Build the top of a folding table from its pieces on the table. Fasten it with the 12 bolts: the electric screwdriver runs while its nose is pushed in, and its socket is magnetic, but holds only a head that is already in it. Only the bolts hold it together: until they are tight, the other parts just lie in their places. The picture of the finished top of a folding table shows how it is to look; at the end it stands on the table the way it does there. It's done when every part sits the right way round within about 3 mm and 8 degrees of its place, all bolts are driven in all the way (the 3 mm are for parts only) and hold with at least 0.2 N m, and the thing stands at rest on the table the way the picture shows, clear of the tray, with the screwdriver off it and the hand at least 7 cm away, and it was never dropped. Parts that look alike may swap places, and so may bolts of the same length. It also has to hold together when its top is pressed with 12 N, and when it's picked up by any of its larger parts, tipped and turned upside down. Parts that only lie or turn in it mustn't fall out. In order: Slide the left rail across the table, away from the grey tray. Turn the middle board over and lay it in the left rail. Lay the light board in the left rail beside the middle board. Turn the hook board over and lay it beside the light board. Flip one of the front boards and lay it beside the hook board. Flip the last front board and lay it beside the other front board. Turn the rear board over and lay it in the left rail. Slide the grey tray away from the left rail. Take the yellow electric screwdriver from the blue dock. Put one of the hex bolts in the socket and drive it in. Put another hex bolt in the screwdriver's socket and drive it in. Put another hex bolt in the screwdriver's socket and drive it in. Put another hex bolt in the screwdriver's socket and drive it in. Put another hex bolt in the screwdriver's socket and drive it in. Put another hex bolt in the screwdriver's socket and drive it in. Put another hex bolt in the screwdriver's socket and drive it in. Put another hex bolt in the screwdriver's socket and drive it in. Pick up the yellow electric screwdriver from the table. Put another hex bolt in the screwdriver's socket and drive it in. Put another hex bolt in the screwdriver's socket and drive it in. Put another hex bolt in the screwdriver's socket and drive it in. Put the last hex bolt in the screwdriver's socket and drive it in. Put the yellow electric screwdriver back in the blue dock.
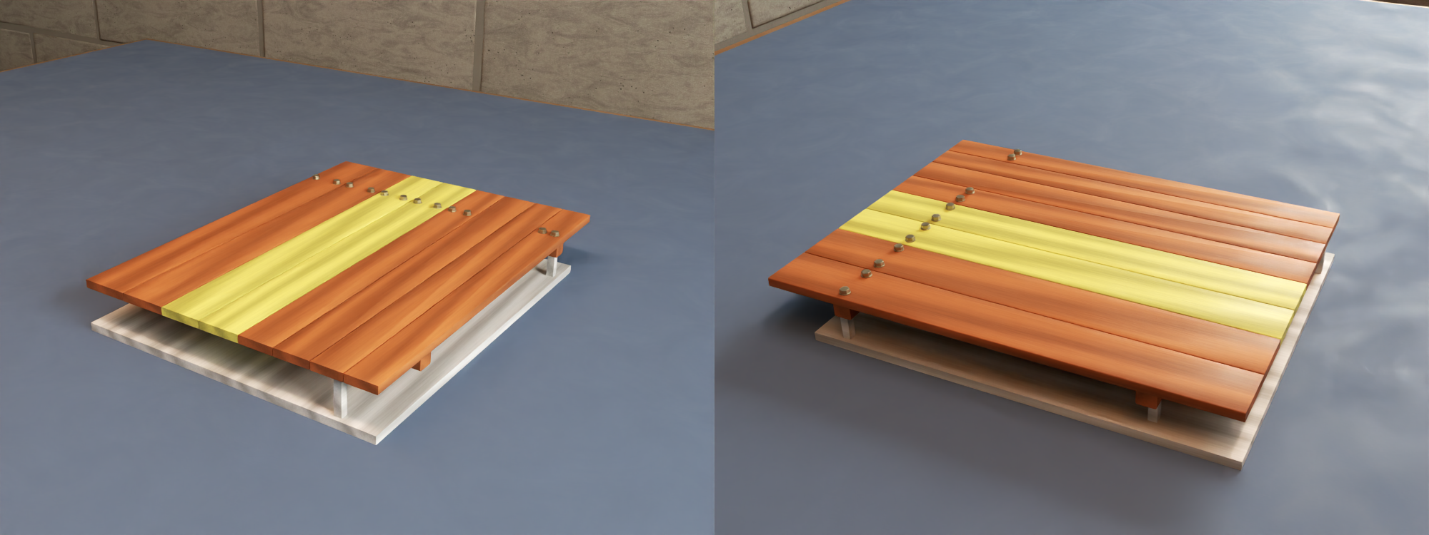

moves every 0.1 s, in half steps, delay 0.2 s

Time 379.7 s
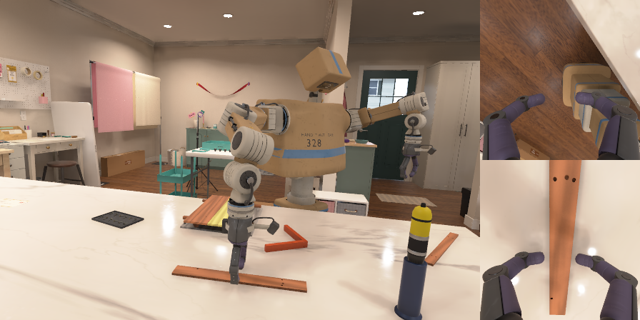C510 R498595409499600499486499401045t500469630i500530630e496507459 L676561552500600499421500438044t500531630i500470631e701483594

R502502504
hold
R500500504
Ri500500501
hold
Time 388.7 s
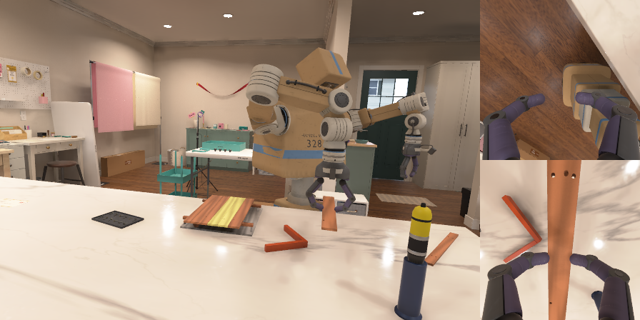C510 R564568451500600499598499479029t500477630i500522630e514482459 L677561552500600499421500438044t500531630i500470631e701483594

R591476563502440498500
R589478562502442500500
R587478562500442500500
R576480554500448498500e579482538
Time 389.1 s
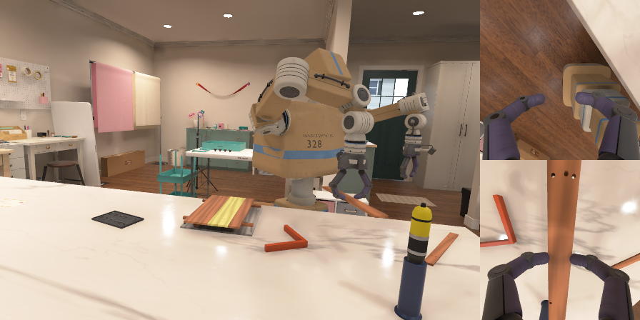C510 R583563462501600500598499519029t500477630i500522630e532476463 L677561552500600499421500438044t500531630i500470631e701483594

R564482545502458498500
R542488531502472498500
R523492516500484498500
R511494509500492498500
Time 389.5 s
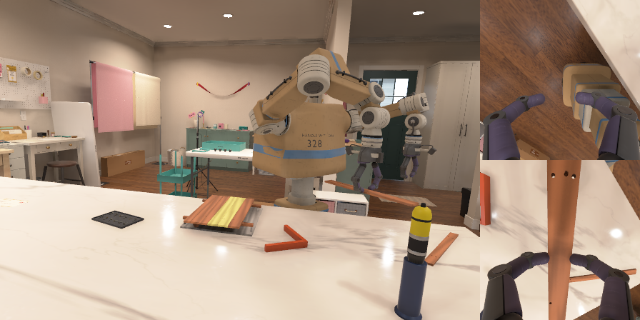C510 R601560474500600500584500554029t500477630i500522630e550472471 L677561552500600499421500438044t500531630i500470631e701483594

hold
hold
R496498500500500500500
hold
hold
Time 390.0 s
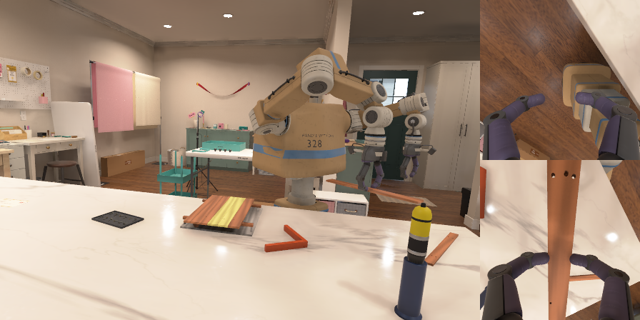C510 R605559476501600501579499561029t500477630i500522630e553472473 L677561552500600499421500438044t500531630i500470631e701483594

hold
R496496500 L496496500
R496488498e504504494 L496488500
R498472498e503502490 L496472500e498474498
R498458500e505492490 L498458502e498460500
R496448502e505480492 L498448502e498450498
R496442502e506470494 L498440500e498444498
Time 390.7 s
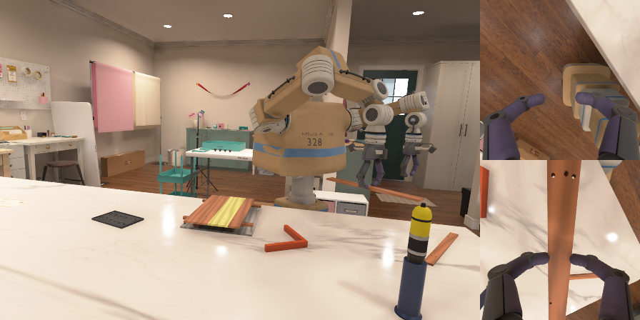C510 R605556476501600501579499561029t500477630i500522630e553472471 L677558552500600499421500438044t500531630i500470631e701480594

R496436500e508462495 L496434500e498438496
R498434500e508452495 L496432500e500434496
R496440502e508448497 L496438502e502440494
R498446502e508448497 L498446502e505446492
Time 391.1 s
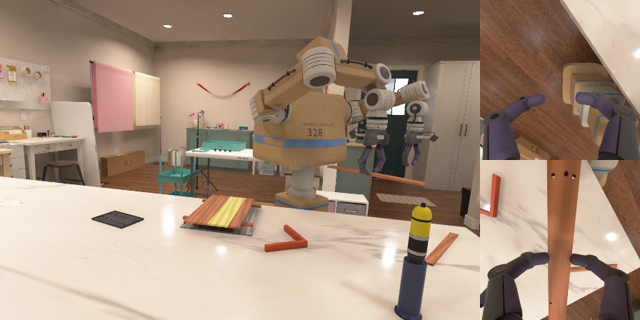C510 R604544476501600501579499561029t500477630i500522630e553466470 L677546552500600499421500438044t500531630i500470631e699468595

R498458500e508456495 L498458500e507456491
R498472500e508470493 L498472500e507470489
hold
hold
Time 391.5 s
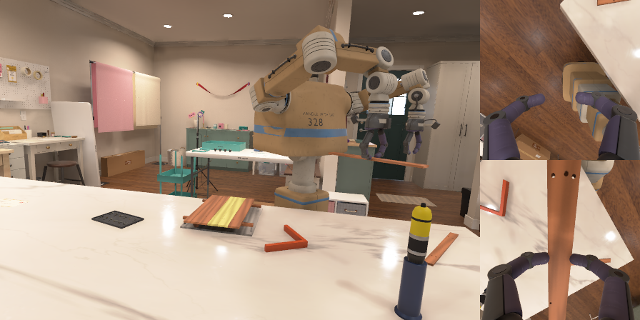C510 R605533476501600501579499561029t500477630i500522630e553456471 L677535552500600499421500438044t500531630i500470631e699457595

L496496502
hold
hold
hold
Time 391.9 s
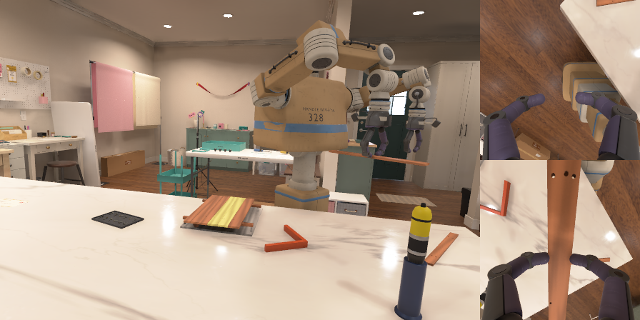C510 R605532476501600501579499561029t500477630i500522630e553454471 L677534552500600499421500438044t500531630i500470631e699456595

hold
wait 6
B504504494
B513512481
R500498500 B522521467
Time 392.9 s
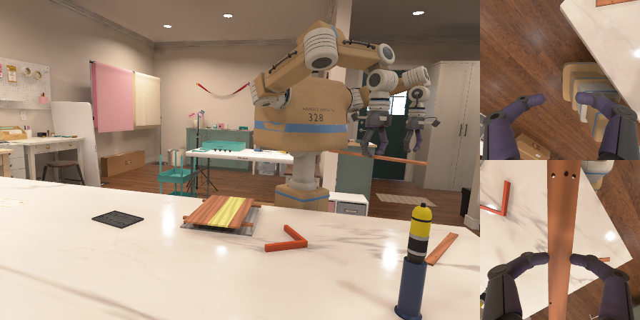C510 R605532476501600501579499561029t500477630i500522630e553454471 L677534552500600499421500438044t500531630i500470631e699456595

B529528457
B531529455
B526525461
B519518472
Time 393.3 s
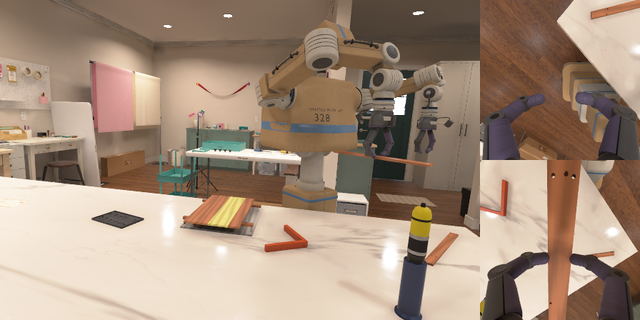C510 R607532471501600501584499554029t500477630i500522630e556454470 L686534540500600499416500446044t500531630i500470631e712456581

B509509486
B509511485
B516521472
B523531459
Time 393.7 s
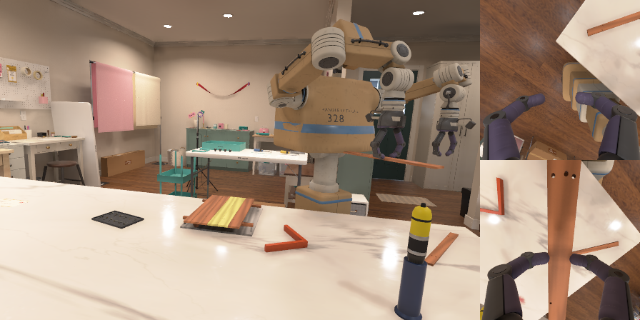C510 R610532466501600500589499546029t500477630i500522630e557454470 L694534529500600499412500453044t500531630i500470631e723455567

B526535453
B525532456
B519525467
B508511485
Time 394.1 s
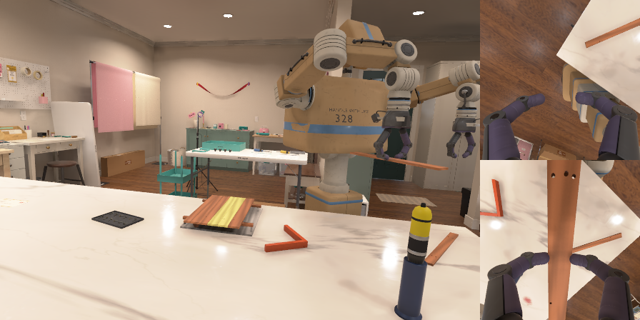C510 R613532462501600501593499537029t500477630i500522630e562454471 L703534515500600499407499462044t500531630i500470631e736456550

hold
hold
hold
hold
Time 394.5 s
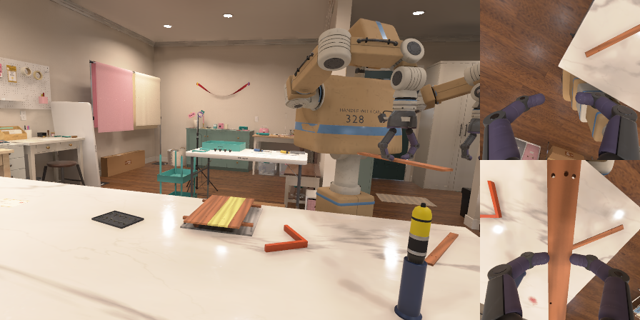C510 R614532460501600500595499531029t500477630i500522630e562454472 L707534507500600499405499468044t500531630i500470631e742455540

hold
hold
hold
hold
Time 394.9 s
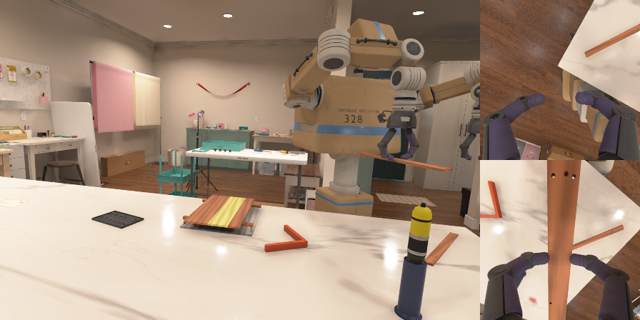C510 R614532460501600500595499531029t500477630i500522630e563454472 L707534507500600499405499468044t500531630i500470631e742456541

hold
hold
hold
hold
hold
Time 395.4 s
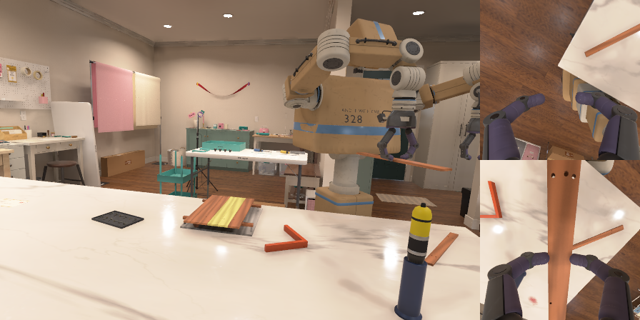C510 R614532460501600500595499531029t500477630i500522630e563454472 L707534507500600499405500468044t500531630i500470631e742456541

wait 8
L496496502500498500500
R498498500 L492496499500492504500e498494500
R498500500e504494504 L487496493503484510500t500494500i500505500e496490502
R496502500 L479496486505470520500e496488502
R496500500 L470496478508458527500t500494500i500505500e498490504
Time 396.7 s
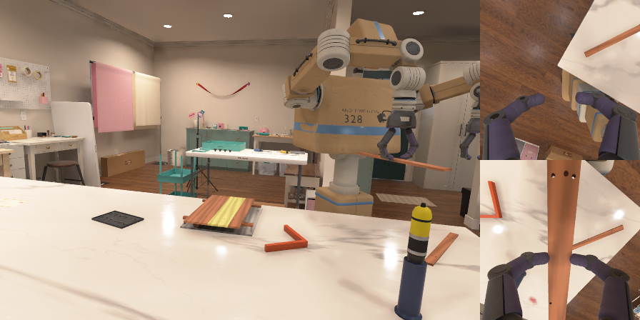C510 R614532460501600500595499531029t500477630i500522630e563454472 L706534507499600499406499466044t500531630i500470631e742455541

R498498500e504490506 L466496472513448533500t500500499i500502499
R498498500 L462496471517442537500t500497499i500508497
L460496471519438539500t500493497i500513494e512532495
L460496471523440536500t500491497i500514494
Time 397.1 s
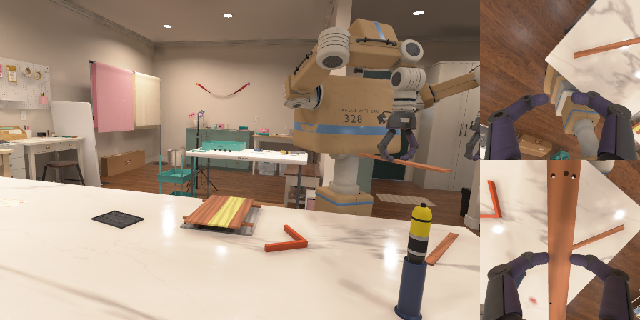C510 R614532459501600500595499531029t500477630i500522630e563452473 L700533503481598503421486440033t500525630i500475631e742454542

L458496471527442534500i500509497
L458498471529442536500t500505503i500491505
L458498471533444536500
L458498471537446535500
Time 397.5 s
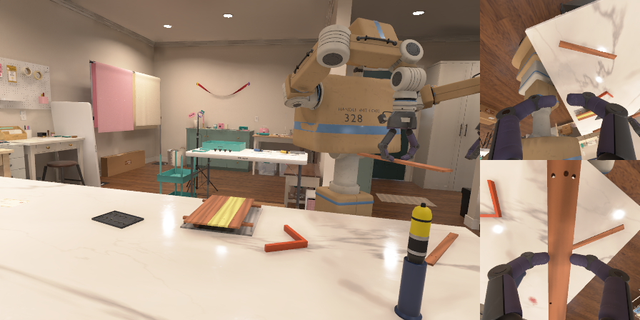C510 R614532459501600500595499531029t500477630i500522630e563451473 L690532495454588504460483410012t500517626i500489625e745461540

L458498469539448535500
L458498469541448535500
L456498469545450537500
L456498471545454537500
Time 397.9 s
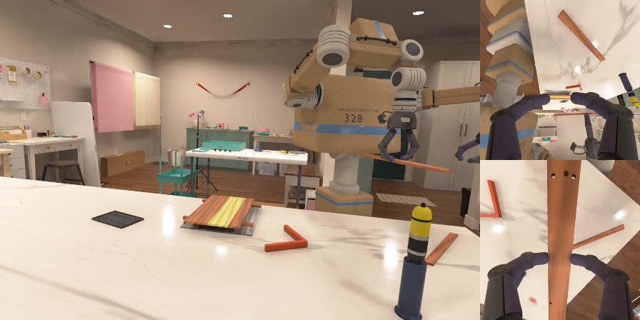C510 R614532459501600500595499531029t500477630i500522630e563451473 L680531487431572502501504400029t500524630i500478631e746472538

L454498469549454536500
L456496469549458536500
Ri500480490 L454498469551460538500
L451498468553464538500
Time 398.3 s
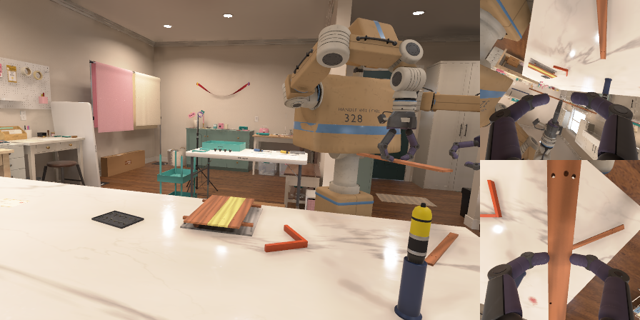C510 R614532459501600500595499531029t500477630i500522630e563451473 L671530478415552497529542414030t500524630i500477631e745485537

L451498468553466538500
L447498468555468540500
Ri500479489 L447498468555472542500
L445498468553474540500
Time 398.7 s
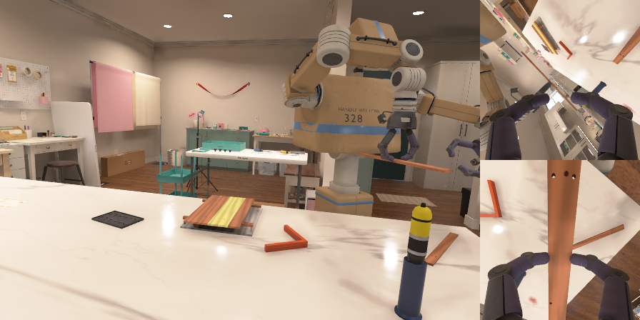C510 R614532459501600500595499531029t500477630i500522630e563451473 L663529469405530488531579447030t500524630i500477631e742500536

L439498468549478536500
L434498471538484529500
L422498472526490520500
L414498474515494513500
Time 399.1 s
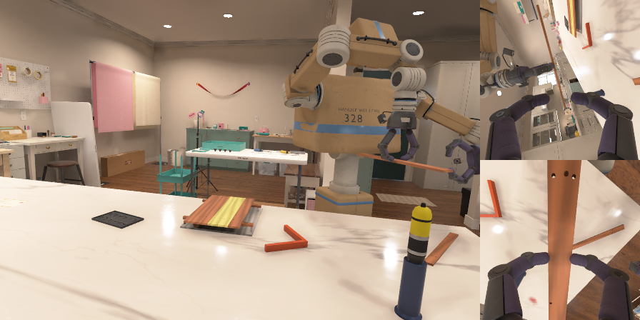C510 R614532459501600500595499531029t500477630i500522630e563451473 L652530461403508478511598487030t500524630i500477631e734515536

L420498478506496506500
L435498483
L453496489
L474496496
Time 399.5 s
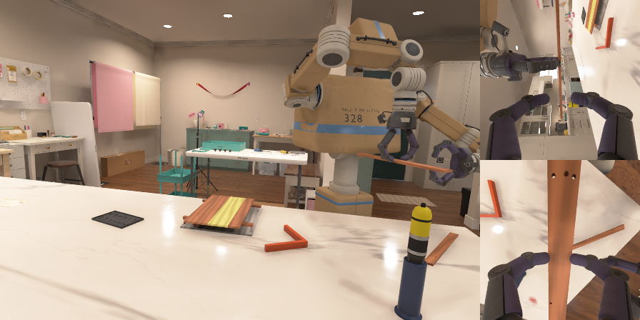C510 R613532459501600500595499531029t500477630i500522631e563451473 L637530454403500474500600501030t500524630i500477631e722521530

L488496501
hold
hold
hold
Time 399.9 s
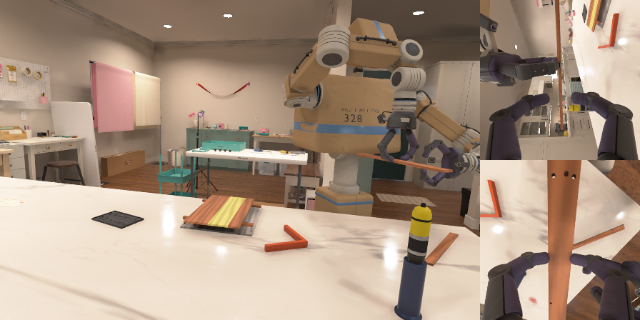C510 R613532459501600500595499531029t500477630i500522631e563451473 L630530452404501474501600500030t500524630i500477631e718522527

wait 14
L494498500
L488498499
L476498496
L463498493
L455498489
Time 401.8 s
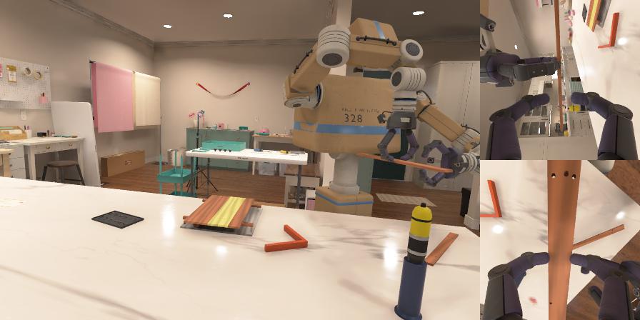C510 R613532459501600500595499531029t500477630i500522631e563451473 L629530452404501473501600500030t500524630i500477631e717522527

L453498489
L461496493
L472496496
L484498497
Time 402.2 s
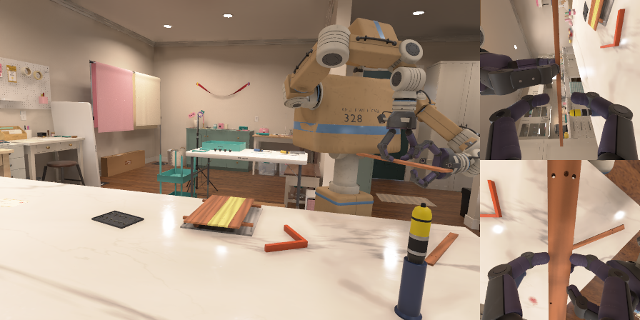C510 R613532459501600500595499531029t500477630i500522631e563451473 L620531449404501474501600500030t500524630i500477631e710522523

hold
hold
L500496504t500497500i500501500
Ri500479488 Lt500493500i500505500
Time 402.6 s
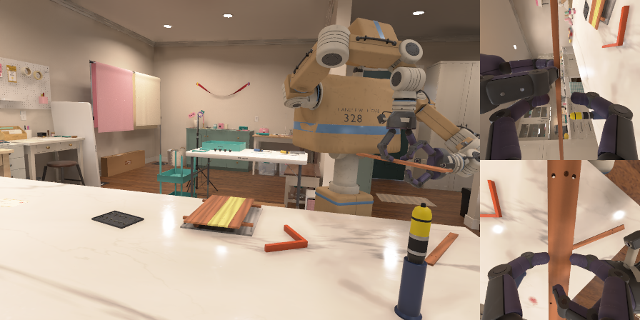C510 R613532459501600500595499531029t500477630i500522631e563451473 L616531448404501473501600500030t500524630i500477631e707522522

hold
Li500505500
Lt500498500i500505500
Li500505500
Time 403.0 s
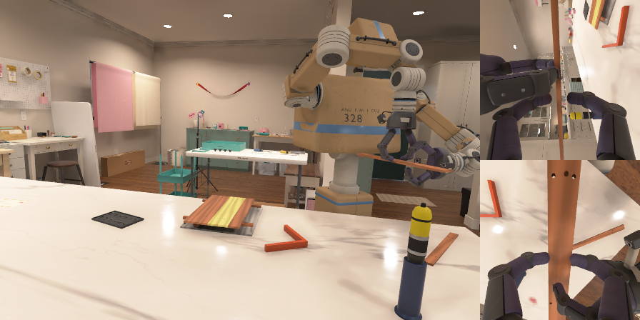C510 R613532459501600500595499531029t500477630i500522630e563451473 L616531448404501473501600500020t500518630i500481631e707522522

Lt500498500i500505500
Lt500497500i500505500
Lt500496500i500505500
Lt500496500i500505500
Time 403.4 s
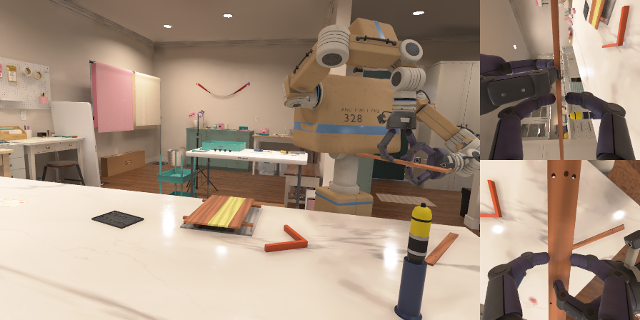C510 R613532459501600500595499531029t500477630i500522630e563451473 L617531448404501473501600500013t500516630i500487631e707522522

Lt500496500i500505500
Lt500496500i500500499
Lt500496500
Lt500498497i500506496
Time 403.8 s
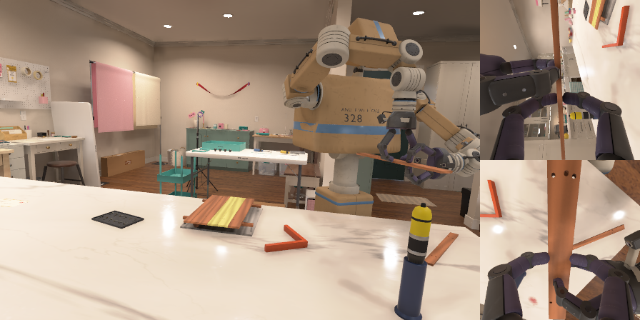C510 R613532459501600500595499531028t500477630i500522630e563451473 L617530448404501473501600500004t500511630i500491631e707522522

Lt500494494i500516491
Lt500490491i500522485
Lt500489492
Lt500488492i500520486
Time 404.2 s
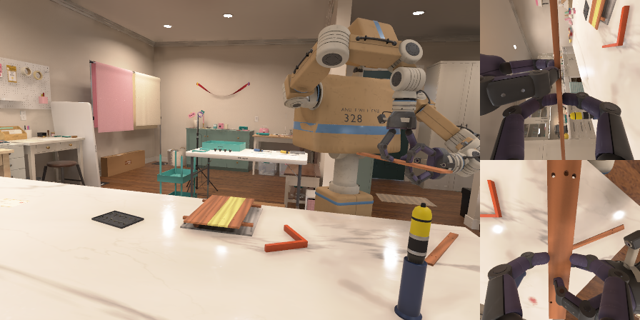C510 R613532459501600500595499531028t500477630i500522630e563451473 L616530448404501473501600500002t500510629i500492630e707522522

hold
hold
hold
hold
hold
L500498502500500500500
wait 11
Rt500511494i500483491
Rt500504498i500493497
Rt500499500i500501500
Rt500497500i500503500
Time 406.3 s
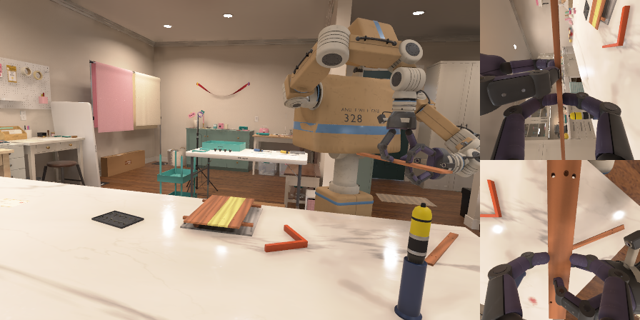C510 R613532459501600500595499531028t500477630i500522630e563451473 L616531448404501473500600500001t500509629i500492630e707522522

Rt500494501i500505500
Rt500492501i500508500
Rt500495500
hold
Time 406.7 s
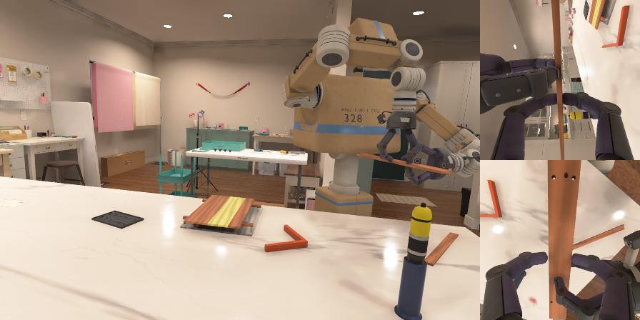C510 R613532459501600500595499531036t500473631i500525631e563451473 L617531448404501473501600500001t500510629i500492630e707522522

hold
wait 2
R498492502
R496486502e503486510
R488478499e493474515
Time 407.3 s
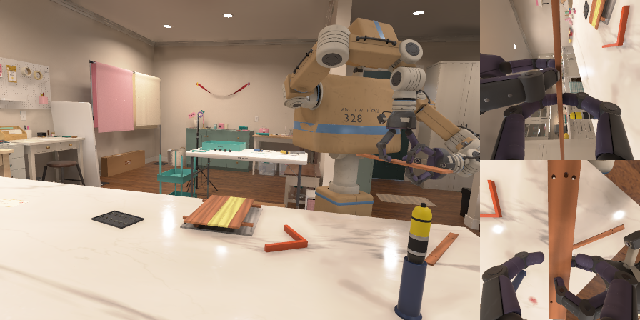C510 R613532459501600500595499531045t500469630i500530631e563451473 L616531448404501473501600500001t500510629i500492630e707522522

R475470494e483468515
R455468485e467462515
R436472479e455462515
R420474472
